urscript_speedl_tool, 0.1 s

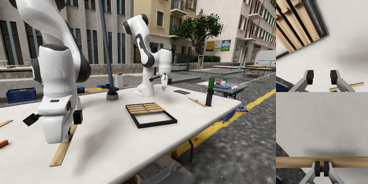R -233 255 394, -1 100 0, -23 0 97, 7. L 192 222 955, 0 100 -1, 15 1 99, 34. Camera 355, 0 25 97, 100 -2 0

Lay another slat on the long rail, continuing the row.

speedl(in_tool([-0.208, 0.111, -0.005, -0.03, 0.02, -0.79]), a=5) # right
rq_move(255) # right
speedl(in_tool([-0.171, 0.153, -0.015, 0.02, -0.01, -1.26]), a=5) # left
rq_move(147) # left
